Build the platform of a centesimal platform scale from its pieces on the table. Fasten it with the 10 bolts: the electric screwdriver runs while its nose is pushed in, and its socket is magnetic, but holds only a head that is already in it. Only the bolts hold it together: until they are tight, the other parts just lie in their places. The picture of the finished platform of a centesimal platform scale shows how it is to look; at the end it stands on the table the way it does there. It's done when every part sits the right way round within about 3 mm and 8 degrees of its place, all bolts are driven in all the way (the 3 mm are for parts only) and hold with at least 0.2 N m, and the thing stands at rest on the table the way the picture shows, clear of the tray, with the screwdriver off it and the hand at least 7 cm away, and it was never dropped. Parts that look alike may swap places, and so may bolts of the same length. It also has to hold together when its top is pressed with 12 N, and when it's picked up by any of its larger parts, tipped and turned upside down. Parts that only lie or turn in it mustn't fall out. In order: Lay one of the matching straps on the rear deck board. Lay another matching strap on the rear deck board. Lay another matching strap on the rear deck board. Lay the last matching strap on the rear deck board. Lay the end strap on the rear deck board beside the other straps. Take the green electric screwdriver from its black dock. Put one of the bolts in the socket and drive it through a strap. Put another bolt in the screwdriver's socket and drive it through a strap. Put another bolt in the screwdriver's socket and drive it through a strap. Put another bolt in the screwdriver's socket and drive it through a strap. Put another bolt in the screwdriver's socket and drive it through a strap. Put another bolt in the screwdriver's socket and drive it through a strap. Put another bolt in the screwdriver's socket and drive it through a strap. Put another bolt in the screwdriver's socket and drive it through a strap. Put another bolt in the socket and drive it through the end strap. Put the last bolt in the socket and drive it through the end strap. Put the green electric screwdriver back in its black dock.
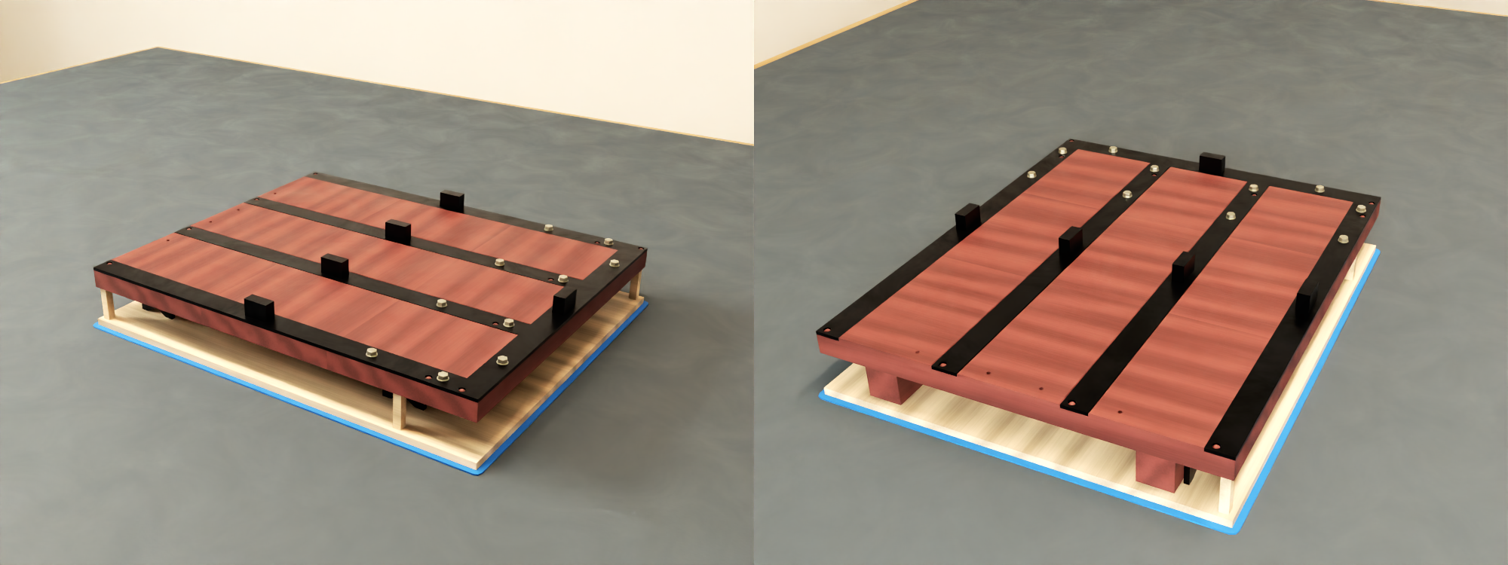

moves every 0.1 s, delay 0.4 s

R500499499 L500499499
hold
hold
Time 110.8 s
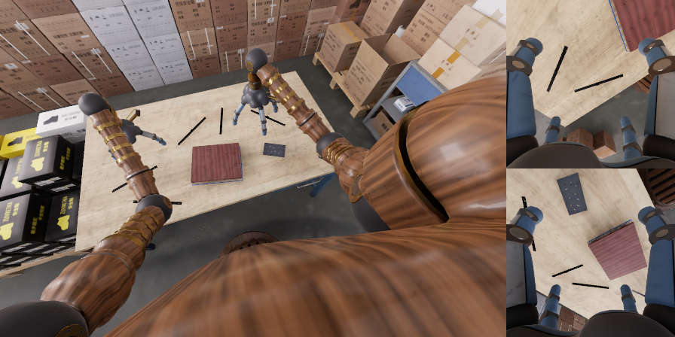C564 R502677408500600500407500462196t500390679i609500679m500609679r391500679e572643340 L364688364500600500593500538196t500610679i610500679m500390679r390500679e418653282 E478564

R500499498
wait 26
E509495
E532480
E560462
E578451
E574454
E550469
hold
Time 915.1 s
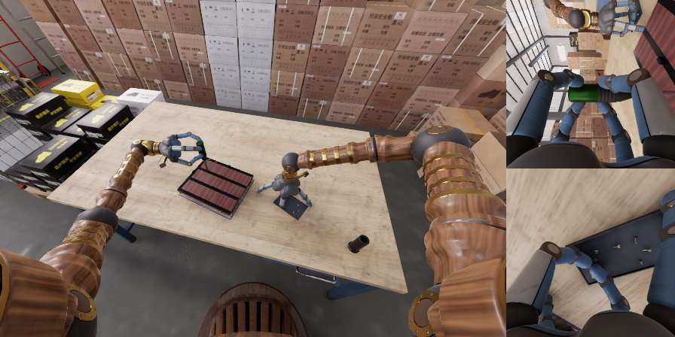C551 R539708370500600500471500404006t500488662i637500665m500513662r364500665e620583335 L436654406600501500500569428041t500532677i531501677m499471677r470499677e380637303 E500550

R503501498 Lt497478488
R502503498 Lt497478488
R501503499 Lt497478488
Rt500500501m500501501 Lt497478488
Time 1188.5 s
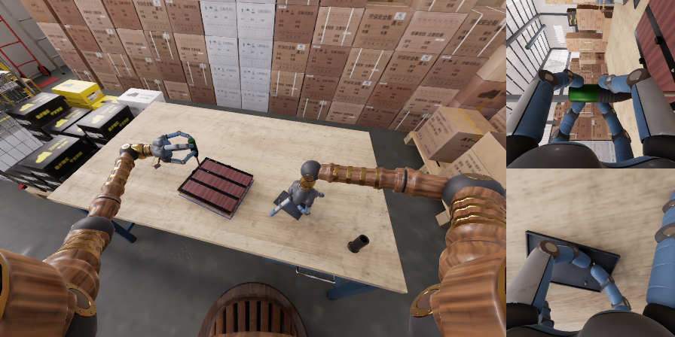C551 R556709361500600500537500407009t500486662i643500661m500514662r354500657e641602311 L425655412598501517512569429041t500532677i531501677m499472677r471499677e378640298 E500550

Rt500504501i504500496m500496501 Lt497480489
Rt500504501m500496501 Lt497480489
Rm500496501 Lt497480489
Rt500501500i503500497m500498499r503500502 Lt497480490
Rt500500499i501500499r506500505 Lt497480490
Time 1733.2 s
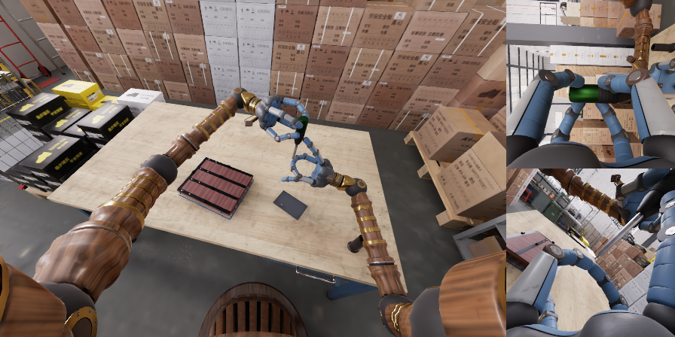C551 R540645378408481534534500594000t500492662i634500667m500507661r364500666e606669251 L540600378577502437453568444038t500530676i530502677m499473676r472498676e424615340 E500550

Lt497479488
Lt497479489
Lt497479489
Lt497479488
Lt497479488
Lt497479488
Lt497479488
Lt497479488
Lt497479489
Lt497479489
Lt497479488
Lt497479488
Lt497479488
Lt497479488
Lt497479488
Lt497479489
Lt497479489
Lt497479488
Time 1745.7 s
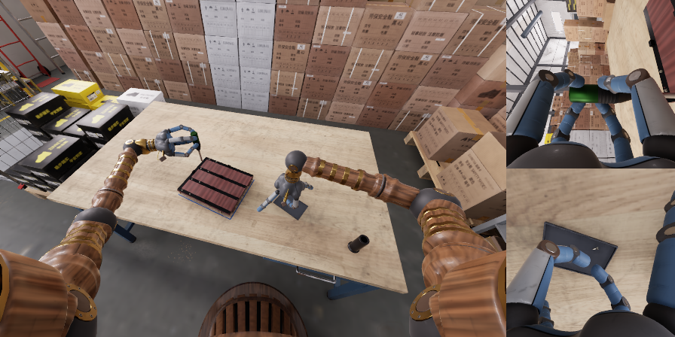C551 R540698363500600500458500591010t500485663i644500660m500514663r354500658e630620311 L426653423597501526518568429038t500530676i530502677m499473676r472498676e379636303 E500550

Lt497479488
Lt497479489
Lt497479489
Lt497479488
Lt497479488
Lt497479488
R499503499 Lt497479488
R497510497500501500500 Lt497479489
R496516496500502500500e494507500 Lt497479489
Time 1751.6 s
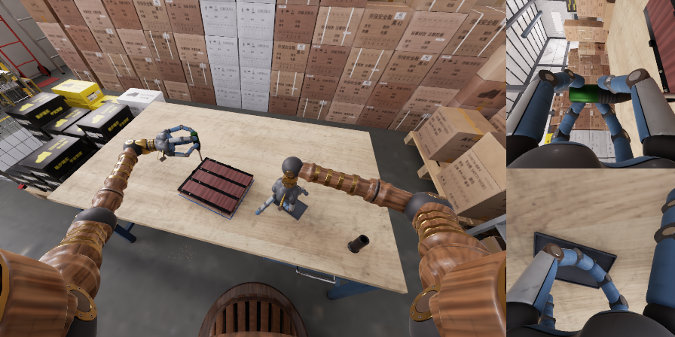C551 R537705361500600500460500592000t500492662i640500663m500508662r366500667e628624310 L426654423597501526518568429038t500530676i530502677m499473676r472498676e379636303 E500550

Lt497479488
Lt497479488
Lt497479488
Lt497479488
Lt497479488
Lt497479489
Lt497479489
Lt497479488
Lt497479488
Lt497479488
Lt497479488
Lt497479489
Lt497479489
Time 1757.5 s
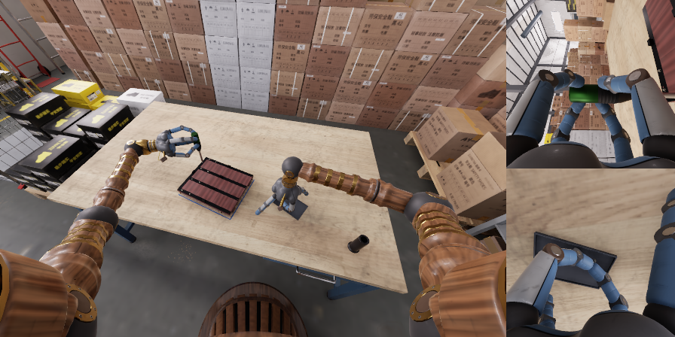C551 R537705361500600500460500592000t500492662i640500663m500507662r366500667e628624310 L426655424597501526518568429038t500530676i530502677m499473676r472498676e380636304 E500550

L499498498t497479488
L500498497t497479488
L503498498t497479488
L503498499t497479489
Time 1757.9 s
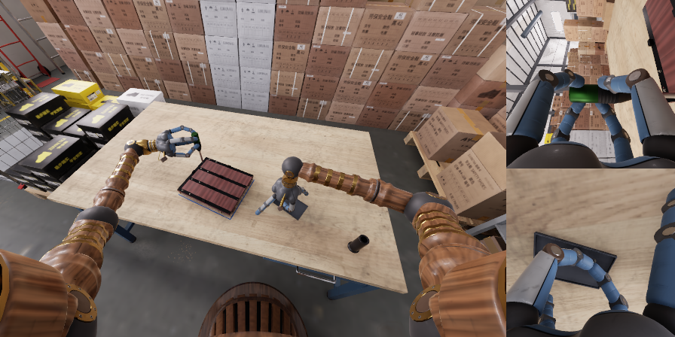C551 R537705361500600500460500592000t500492662i640500663m500507662r366500667e628624311 L426655424597501526518568429038t500530676i530502677m499473676r472498676e380636304 E500550

L499498501t497479489
L498498499t497479488
L501498496t497479488
L503498497t497479488
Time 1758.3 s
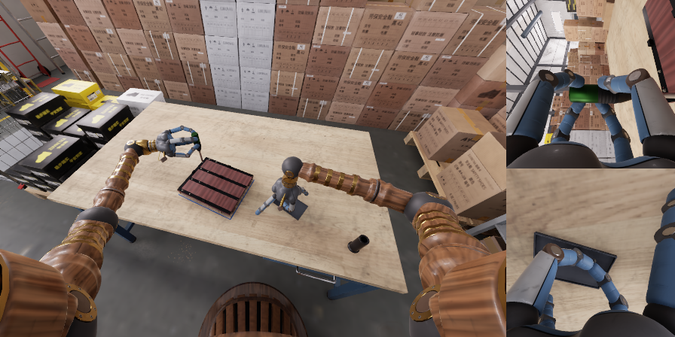C551 R537705361500600500460500592000t500492662i640500663m500507662r366500667e628624311 L427655424597501526518568429038t500530676i530502677m499473676r472498676e380636304 E500550

L503498501t497479488
L501499501t497479489
L498499498t497479489
L500498496t497479488
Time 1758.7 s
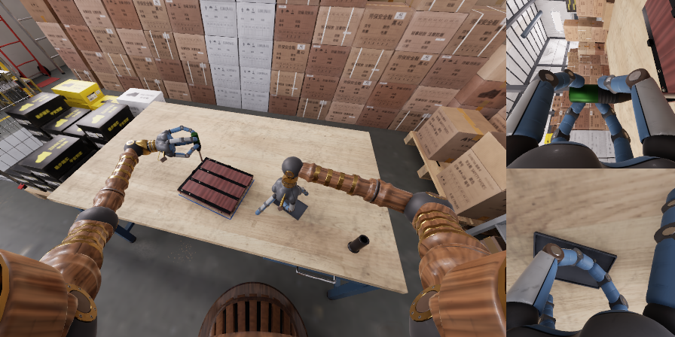C551 R537705361500600500460500592000t500492662i640500663m500507662r366500667e628624310 L426655423597501526518568429038t500530676i530502677m499473676r472498676e380637304 E500550

L504498497t497479488
Lt497479488
L500499499t497479488
Lt497479488
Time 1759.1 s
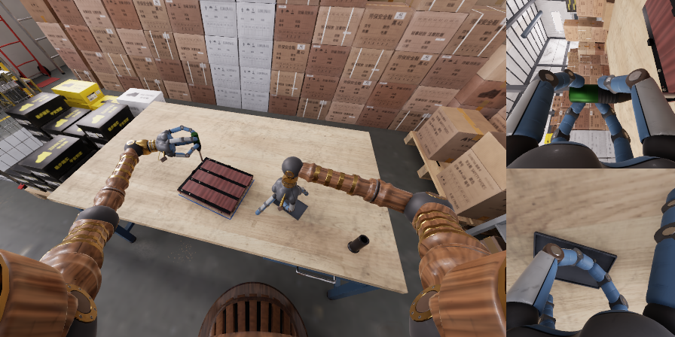C551 R537705361500600500460500592000t500492662i640500663m500507662r366500667e628624310 L426655424597501526518568429038t500530676i530502677m499473676r472498676e380636304 E500550

L500499499t497479488
Lt497479489
Lt497479489
Lt497479488
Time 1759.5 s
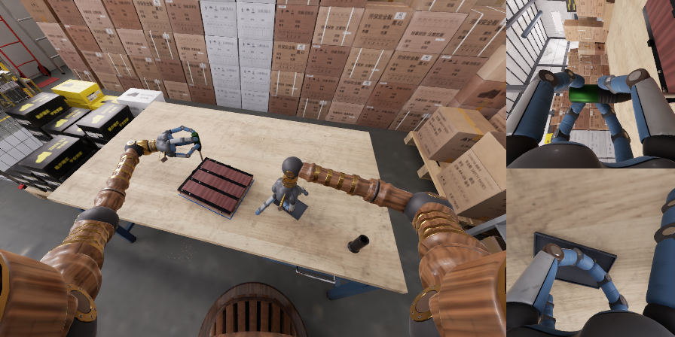C551 R537705361500600500460500592000t500492662i640500663m500507662r366500667e628624311 L426655424597501526518568429038t500530676i530502677m499472676r472498676e380637304 E500550

Rm500499499 Lt497479488
Lt497479488
Lt497479488
Lt497479489
Lt497479489
Lt497479488
Lt497479488
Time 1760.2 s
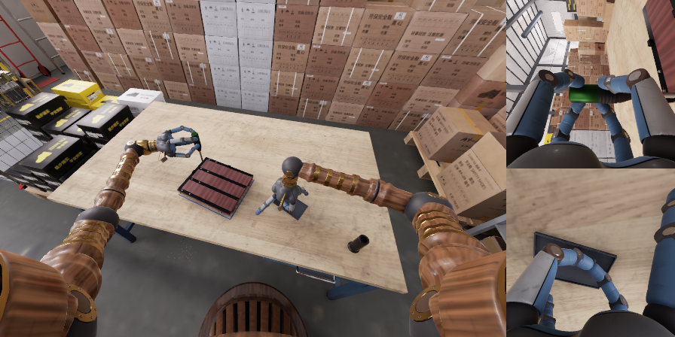C551 R537705361500600500460500592000t500492662i640500663m500507662r366500667e628624311 L426655424597501526518568429039t500530676i530502677m499472676r472498676e380637304 E500550

Lt497479488
Lt497479489
Lt497479489
Lt497479488
Lt497479488
Lt497479488
Lt497479489
Lt497479489
Lt497479488
Lt497479488
Lt497479488
Lt497479488
Lt497479489
Lt497479489
Lt497479489
Lt497479488
Lt497479488
Lt497479488
Lt497479488
Lt497479489
Lt497479489
Lt497479488
Lt497479488
Lt497479488
Lt497479488
Lt497479489
Lt497479489
Lt497479489
Lt497479488
Lt497479488
Lt497479488
Lt497479488
Lt497479488
Lt497479489
Lt497479489
Lt497479489
Lt497479488
Lt497479488
Lt497479488
Lt497479488
L500498499t497479488
L500496499t497479489
L501494499t497479488
L501493499t497479488
L501495498t497479488
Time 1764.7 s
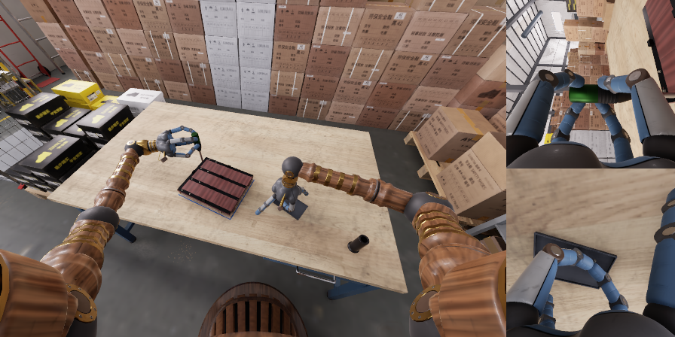C551 R537705361500600500460500592000t500492662i640500663m500507662r366500667e628624311 L426655424597501526518568429038t500530676i530502677m499472676r472498676e380637304 E500550

Lt497479489
Lt497479489
Lt497479488
Lt497479488
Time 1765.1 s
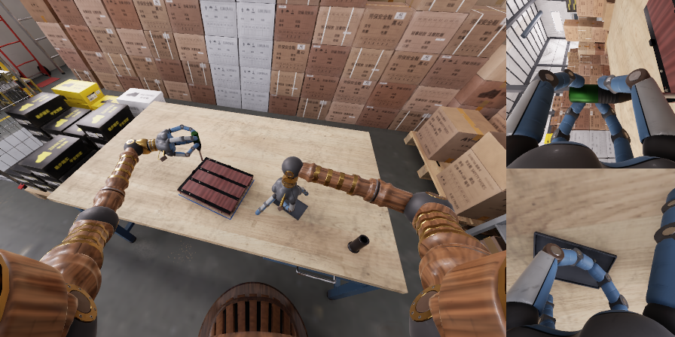C551 R537705361500600500460500592000t500492662i640500663m500507662r366500667e628624310 L426654424597501526518568429038t500530676i530502677m499473676r472498676e380636304 E500550

Lt497479488
Lt497479488
Lt497479488
Lt497479489
Lt497479489
Lt497479488
Lt497479488
Lt497479488
Lt497479488
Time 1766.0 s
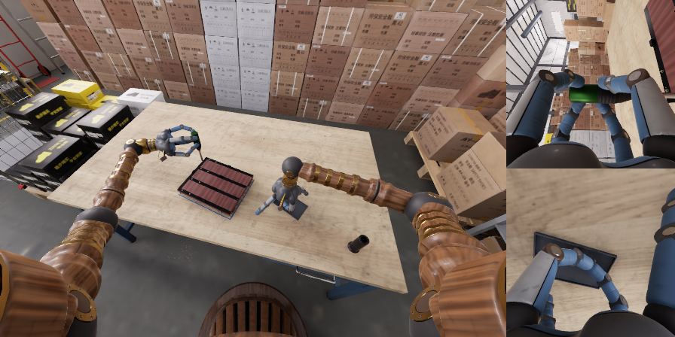C551 R537705361500600500460500592000t500492662i640500663m500507662r366500667e628624310 L426654424597501526518568429038t500530676i530502677m499473676r472498676e380636304 E500550

Lt497479489
Lt497479489
Lt497479488
Lt497479488
Lt497479488
Lt497479488
Lt497479488
Lt497479489
Lt497479489
Lt497479488
Lt497479488
Lt497479488
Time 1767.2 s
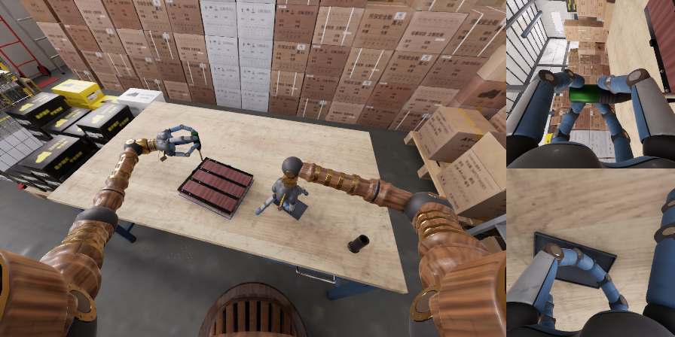C551 R537705361500600500460500592000t500492662i640500663m500507662r366500667e628624310 L426654424597501526518568429038t500530676i530502677m499473676r472498676e380636304 E500550

Lt497479488
Lt497479489
Lt497479489
Lt497479488
Lt497479488
Lt497479488
Lt497479488
Lt497479489
Lt497479489
Lt497479488
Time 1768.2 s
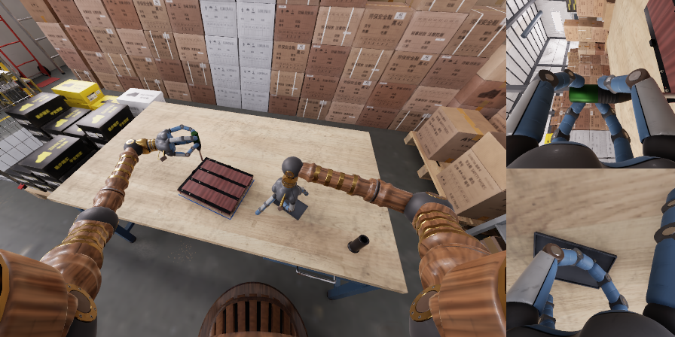C551 R537705361500600500460500592000t500492662i640500663m500507662r366500667e628624310 L426654424597501526518568429038t500530676i530502677m499473676r472498676e380636304 E500550

Lt497479488
Lt497479488
Lt497479488
Lt497479488
Lt497479489
Lt497479489
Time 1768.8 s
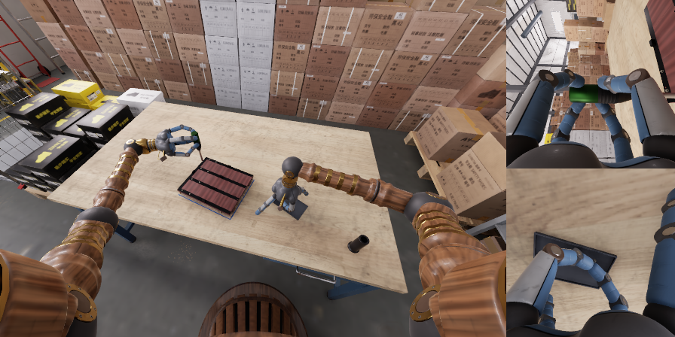C551 R537705361500600500460500592000t500492662i640500663m500507662r366500667e628624310 L426654424597501526518568429038t500530676i530502677m499473676r472498676e380636304 E500550

Lt497479488
Lt497479488
Lt497479488
Lt497479488
Lt497479489
Lt497479489
Lt497479488
Lt497479488
Lt497479488
Lt497479488
Lt497479489
Lt497479489
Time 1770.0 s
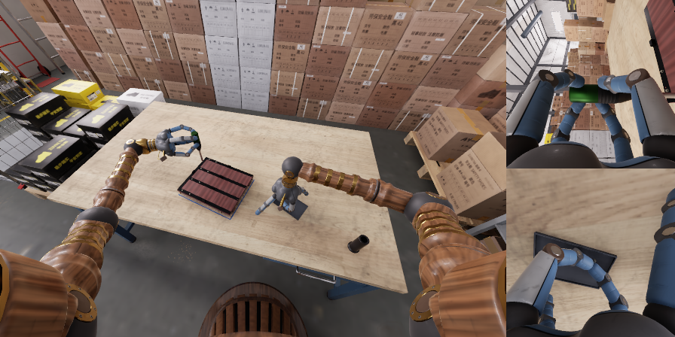C551 R537705361500600500460500592000t500492662i640500663m500507662r366500667e628624310 L426654424597501526518568429038t500530676i530502677m499473676r472498676e380636304 E500550

Rt500501500 Lt497479488
Lt497479488
Lt497479488
Lt497479488
Rm501498499 L501499499t497479489
L500501499t497479489
Lt497479488e500496504
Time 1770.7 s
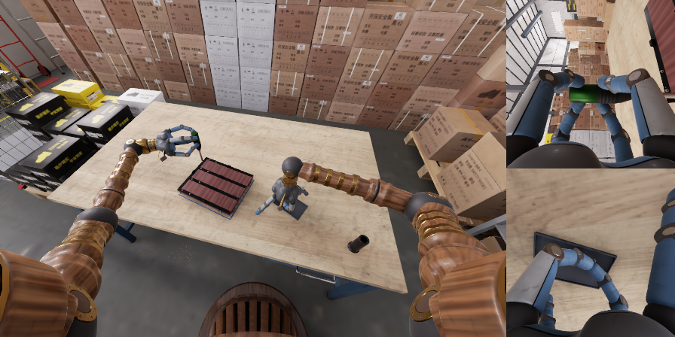C551 R537705361500600500460500592000t500493662i640500663m500508662r366500667e628624310 L426654424597501526518568429038t500530676i530502677m499473676r472498676e380636304 E500550

Rm500498499 L500500499t497479488
Rt500501499 L500499498t497479488
L501499496t497479488
L502498497t497479489
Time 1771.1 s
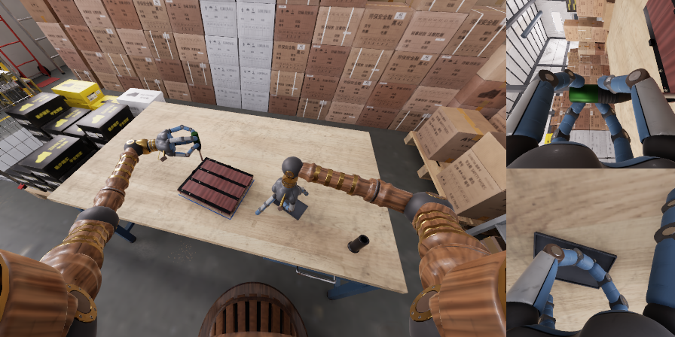C551 R537705361500600500460500592000t500493662i640500663m500508662r366500667e628624310 L426654424597501526518568429038t500530676i530502677m499473676r472498676e380636304 E500550

L503498499t497479489
L501499500t497479488
Lt497479488
L500498498t497479488
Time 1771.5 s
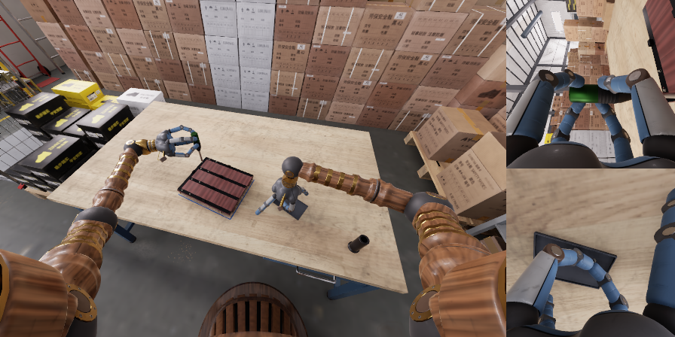C551 R537705361500600500460500592000t500492662i640500663m500507662r366500667e628623310 L426654423597501526518568429038t500530676i530502677m499473676r472498676e380636304 E500550

L502498497t497479488
L502498498t497479488
Rm499498499 L501498500t497479489
L500498500t497479489
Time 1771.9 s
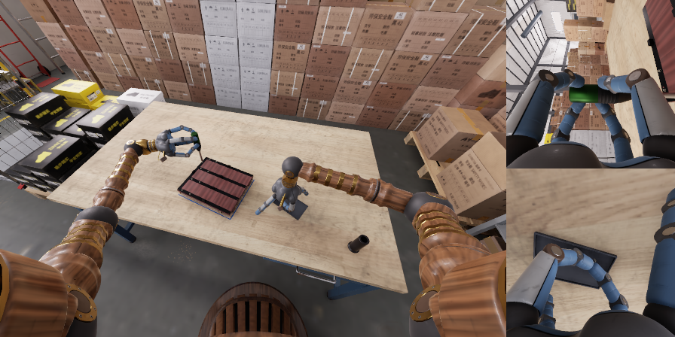C551 R537705361500600500460500592000t500492662i640500663m500507662r366500667e628623310 L426655424597501526518568429038t500530676i530502677m499473676r472498676e380636304 E500550

L499499498t497479488
L501499497t497479488
L504499498t497479488
L503499500t497479488
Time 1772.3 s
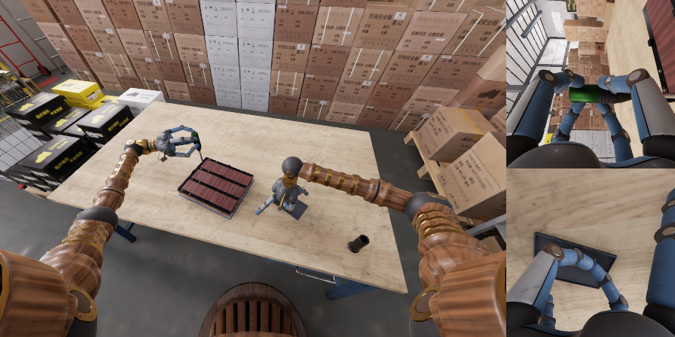C551 R537705361500600500460500592000t500492662i640500663m500507662r366500667e628623311 L426655424597501526518568429038t500530676i530502677m499473676r472498676e380636304 E500550

L500498500t497479489
L500498498t497479489
L501498496t497479489
L502498498t497479488
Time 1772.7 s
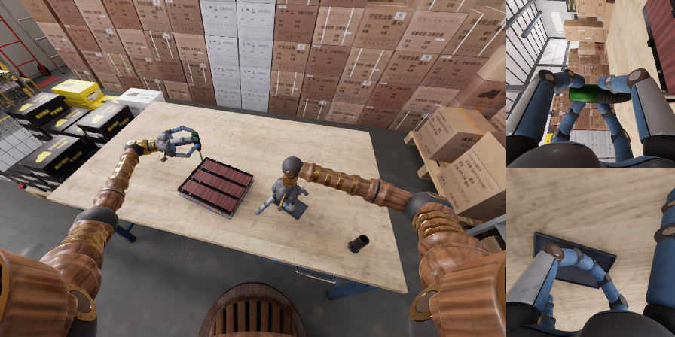C551 R537705361500600500460500592000t500492662i640500663m500507663r366500667e628623311 L427655424597501526518568429038t500530676i530502677m499472676r472498676e380636304 E500550

L502498501t497479488
L500498500t497479488
L497498497t497479488
L500498496t497479489
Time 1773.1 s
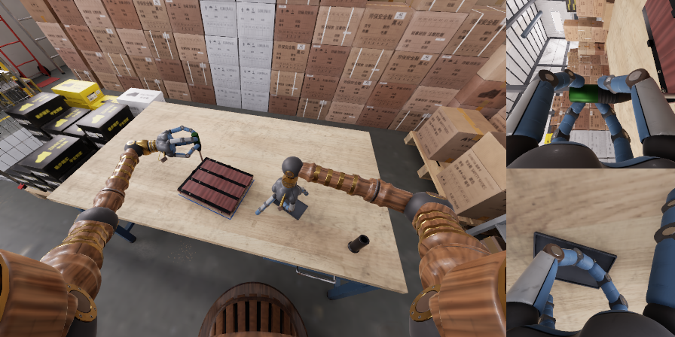C551 R537705361500600500460500592000t500492662i640500663m500507663r366500667e628624310 L427655423597501526518568429038t500530676i530502677m499473676r472498676e380637303 E500550

L503498497t497479489
Lt497479488
L500499500t497479488
Lt497479488
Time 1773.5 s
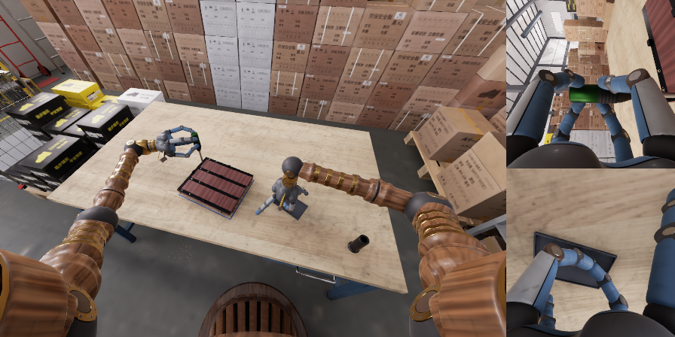C551 R537705361500600500460500592000t500492662i640500663m500507663r366500667e628623310 L426655423597501526518568429038t500530676i530502677m499473676r472498676e380637303 E500550

L500499499t497479488
Lt497479489
Lt497479489
Lt497479489
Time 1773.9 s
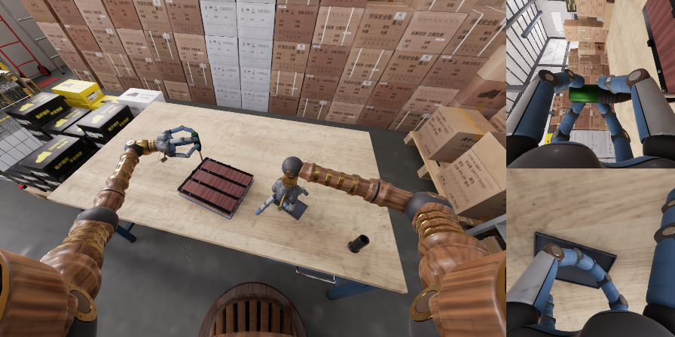C551 R537705361500600500460500592000t500492662i640500663m500507663r366500667e628624311 L426655424597501526518568429038t500530676i530502677m499472676r472498676e380637304 E500550

Lt497479488
Lt497479488
Lt497479488
Lt497479488
Lt497479489
Lt497479489
Lt497479488
Lt497479488
Lt497479488
Lt497479489
Lt497479489
Lt497479488
Lt497479488
Lt497479488
Lt497479489
Lt497479489
Lt497479488
Lt497479488
Lt497479488
Lt497479489
Lt497479489
Rm500498498 Lt497479488
Lt497479488
Lt497479488
Lt497479489
Lt497479489
Lt497479488
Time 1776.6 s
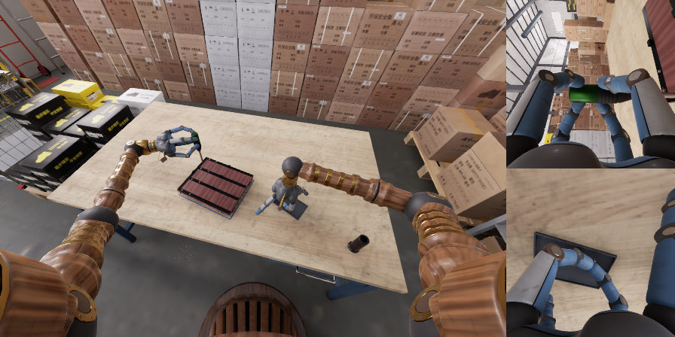C551 R537705361500600500460500592000t500492662i640500663m500507663r366500667e628624311 L426655424597501526518568429038t500530676i530502677m499472676r472498676e380636304 E500550

Lt497479488
Lt497479488
Lt497479489
Lt497479489
Lt497479488
Lt497479488
Lt497479488
Lt497479488
Lt497479489
Lt497479489
Lt497479489
Lt497479488
Lt497479488
Lt497479488
Lt497479488
Lt497479489
Lt497479489
Lt497479488
Lt497479488
Lt497479488
L501498499t497479489
L501496499t497479489
L501495499t497479488
L500494499t497479488
L500495498t497479488
L501496498t497479488
Lt497479488
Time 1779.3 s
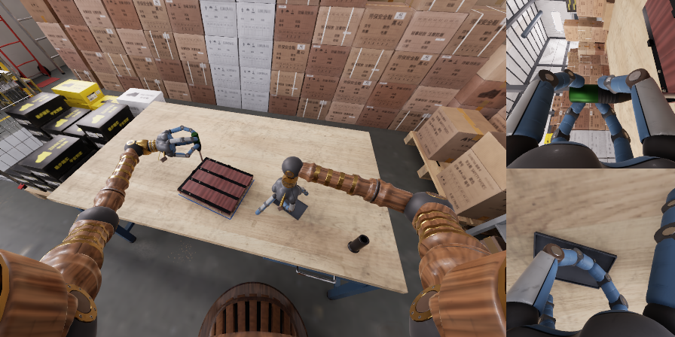C551 R537705361500600500460500592000t500492662i640500663m500507662r366500667e628623310 L426655424597501526518568429038t500530676i530502677m499473676r472498676e380636304 E500550

Lt497479489
Lt497479489
Lt497479488
Lt497479488
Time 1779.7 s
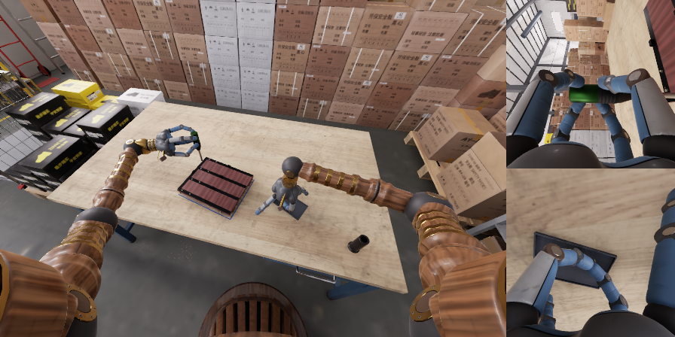C551 R537705361500600500460500592000t500492662i640500663m500507662r366500667e628623311 L426653424597501526518568429038t500530676i530502677m499473676r472498676e380636304 E500550

Lt497479488
Lt497479488
Lt497479489
Lt497479489
Lt497479488
Lt497479488
Lt497479488
Lt497479488
Lt497479489
Lt497479489
Lt497479488
Lt497479488
Lt497479488
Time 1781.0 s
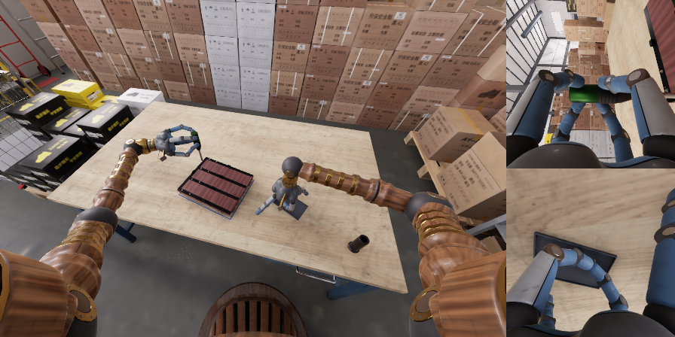C551 R537705361500600500460500592000t500492662i640500663m500507662r366500667e628623310 L426653424597501526518568429038t500530676i530502677m499473676r472498676e380636303 E500550

Lt497479488
Lt497479489
Lt497479489
Lt497479488
Lt497479488
Lt497479488
Lt497479488
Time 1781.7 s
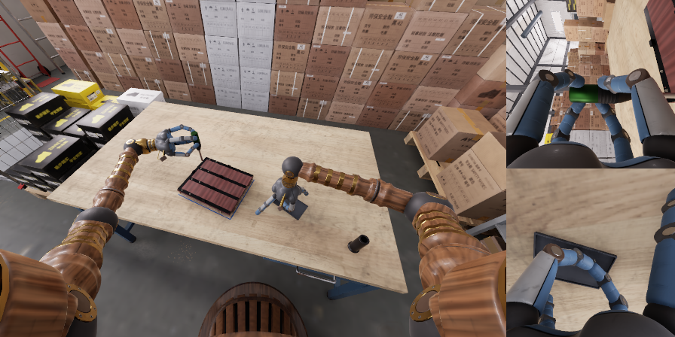C551 R537705361500600500460500592000t500492662i640500663m500507662r366500667e628623310 L426653424597501526518568429038t500530676i530502677m499473676r472498676e380636303 E500550

Lt497479489
Lt497479489
Lt497479488
Lt497479488
Lt497479488
Lt497479488
Lt497479489
Lt497479489
Lt497479488
Lt497479488
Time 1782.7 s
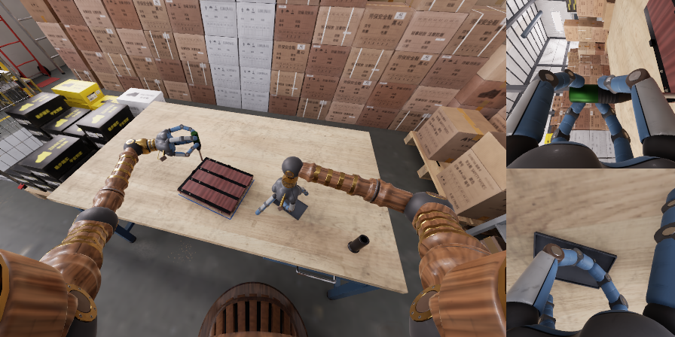C551 R537705361500600500460500592000t500492662i640500663m500507662r366500667e628623310 L426653424597501526518568429038t500530676i530502677m499473676r472498676e380636303 E500550

Lt497479488
Lt497479488
Lt497479489
Lt497479489
Lt497479488
Lt497479488
Lt497479488
Lt497479488
Lt497479489
Lt497479489
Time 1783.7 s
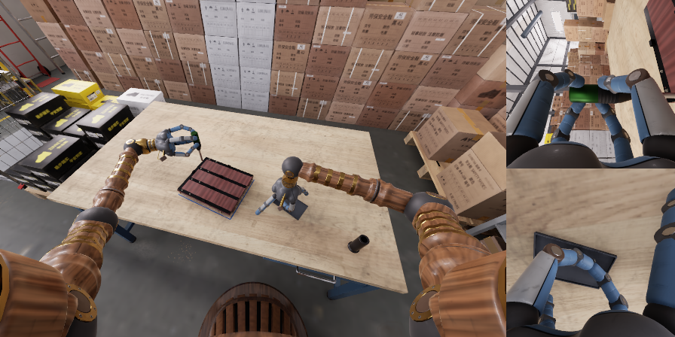C551 R537705361500600500460500592000t500492662i640500663m500507662r366500667e628623310 L426653424597501526518568429038t500530676i530502677m499473676r472498676e380636304 E500550

Lt497479488
Lt497479488
Lt497479488
Lt497479488
Lt497479489
Lt497479489
Lt497479488
Lt497479488
Lt497479488
Lt497479488
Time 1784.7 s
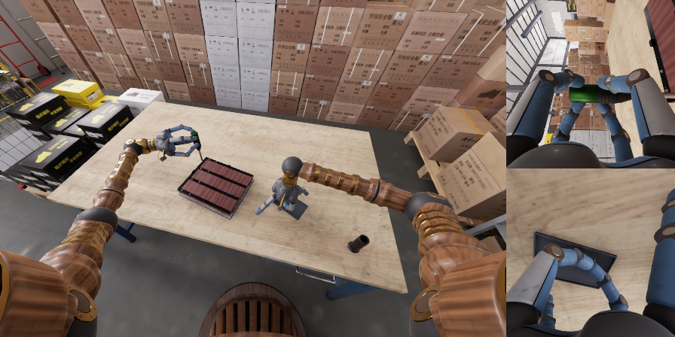C551 R537705361500600500460500592000t500492662i640500663m500507662r366500667e628623310 L426653424597501526518568429038t500530676i530502677m499473676r472498676e380636304 E500550

Lt497479489
L501500499t497479489
L501501499t497479488
L501501499t497479488
Lt497479488
L500499497t497479488e499496502
Lt497479489
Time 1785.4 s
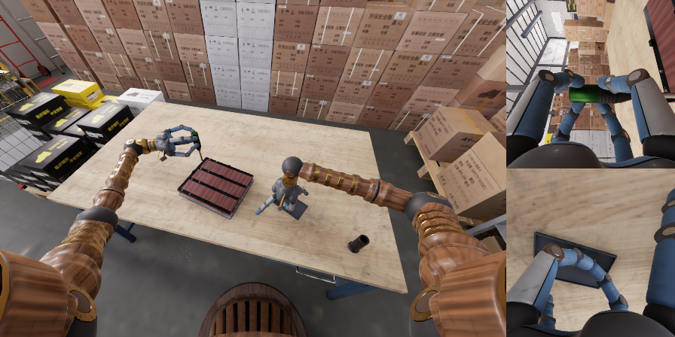C551 R537705361500600500460500592000t500492662i640500663m500507662r366500667e628623311 L426654424597501526518568429038t500530676i530502677m499473676r472498676e380636304 E500550

L501498498t497479489
L503499499t497479488
L501499500t497479488
Lt497479488
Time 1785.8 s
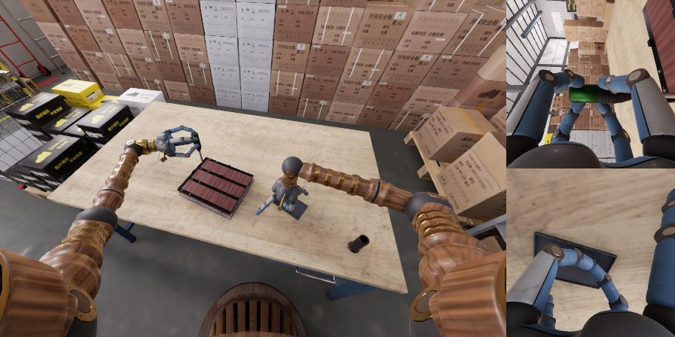C551 R537705361500600500460500592000t500492662i640500663m500507662r366500667e628624310 L426655423597501526518568429038t500530676i530502677m499473676r472498676e380636304 E500550

L500498497t497479488
L502498496t497479489
L502498499t497479489
L501498501t497479488
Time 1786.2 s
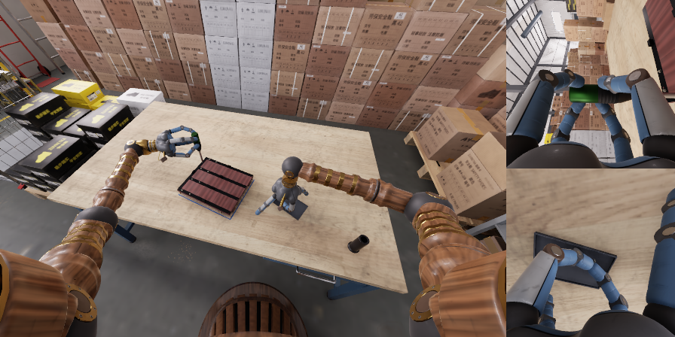C551 R537705361500600500460500592000t500492662i640500663m500507662r366500667e628624310 L426655424597501526518568429038t500530676i530502677m499473676r472498676e380636304 E500550

L499498499t497479488
L499499497t497479488
L501498497t497479488
L503498499t497479489
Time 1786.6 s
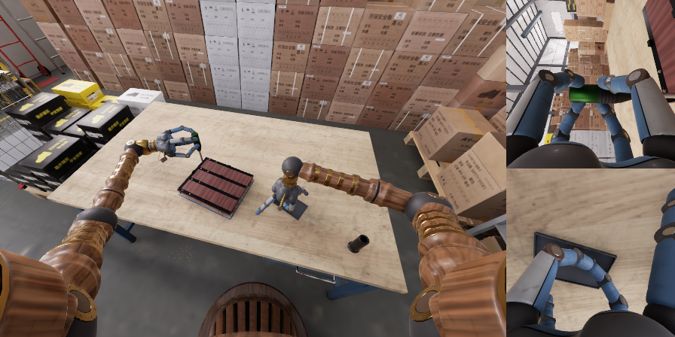C551 R537705361500600500460500592000t500492662i640500663m500507662r366500667e628624311 L426655424597501526518568429038t500530676i530502677m499473676r472498676e380636304 E500550

L501499500t497479489
L499499500t497479488
L500498498t497479488
L502498496t497479488
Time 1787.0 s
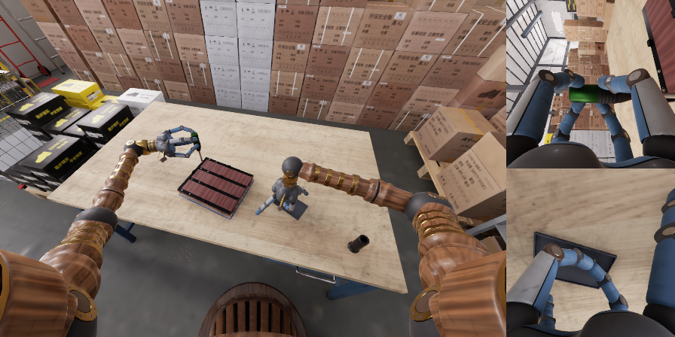C551 R537705361500600500460500592000t500492662i640500663m500507662r366500667e628624310 L426655423597501526518568429038t500530676i530502677m499473676r472498676e380636303 E500550

L503498498t497479488
L503499502t497479489
L500499501t497479489
L498499497t497479489
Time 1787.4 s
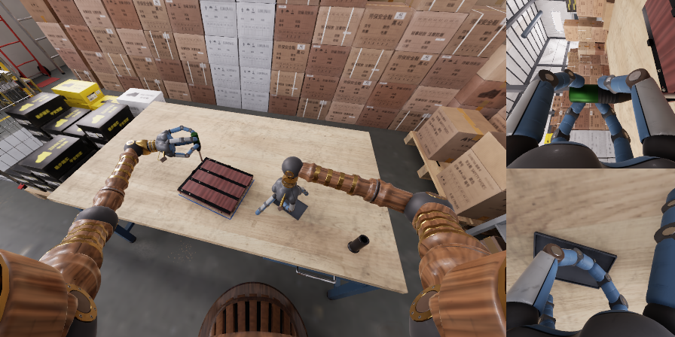C551 R537705361500600500460500592000t500492662i640500663m500507662r366500667e628624310 L426655423597501526518568429038t500530676i530502677m499473676r472498676e380636304 E500550

L500498496t497479488
L504498497t497479488
L503498499t497479488
L500499500t497479488
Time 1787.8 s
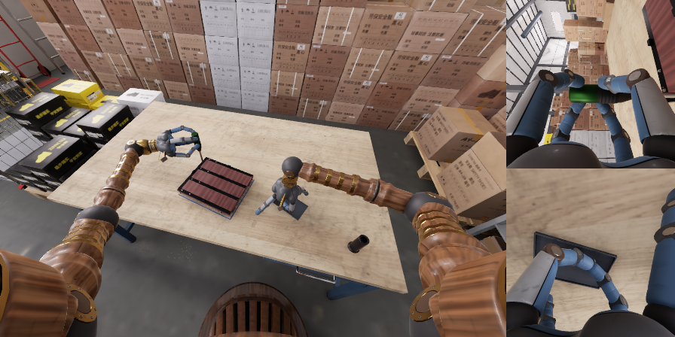C551 R537705361500600500460500592000t500492662i640500663m500507662r366500667e628624310 L426655424597501526518568429039t500530676i530502676m499473676r472498676e380636305 E500550

Lt497479489
Lt497479488
Lt497479488
Lt497479488
